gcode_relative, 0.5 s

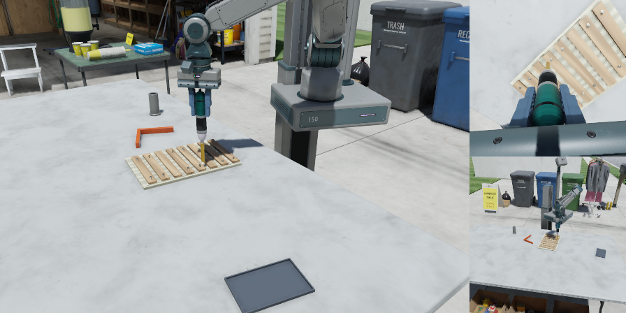R 280 -454 189, 0 0 -100, -36 -93 0, 30. Base. Camera 1304 -560 556, -88 17 -44, 20 98 0

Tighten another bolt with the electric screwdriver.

G91 G1 X4.3 Y-10.3 Z-3.9 A0.0 B0.0 C0.0 S0.0
